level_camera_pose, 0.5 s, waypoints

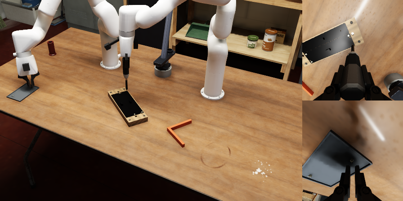R -658 1006 1564, 8 97 -24, 95 0 30, 8. L -125 841 1499, -6 100 -1, -4 0 100, 30. Camera 1049, 0 58 81, 100 0 0
R336751641508597476595500530008 L469710625494600499496500600030

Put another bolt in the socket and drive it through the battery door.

R336751641508597476595500530009 L468711625494600499496500600000
